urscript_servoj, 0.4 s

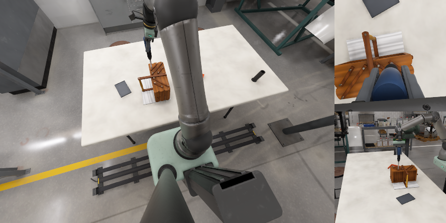R joints -9 33 -11 81 23 66 89, 633 77 339, 4 26 -97, 99 -14 0, 34. Torso joints 577. Base. Camera -10 134 805, 39 -11 -91, -28 -96 0
servoj([-0.1621, 0.5841, -0.1956, 1.4083, 0.4055, 1.1468, 1.5456])
rq_move(175)
set_torso([0.577])
set_base([0.000, 0.000, 0.0000])

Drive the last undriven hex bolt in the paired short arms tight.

servoj([-0.1628, 0.5828, -0.1964, 1.4078, 0.4037, 1.1487, 1.5469])
rq_move(199)
